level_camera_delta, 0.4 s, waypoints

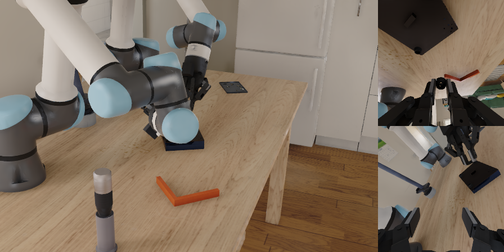R -81 461 1141, -27 28 92, 72 69 -1, 72. L 5 500 1337, -19 83 -52, 88 -9 -46, 19. Camera 658, 1 39 92, 100 -2 0

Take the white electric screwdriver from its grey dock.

R467478391452510495500 L531543498549477492481
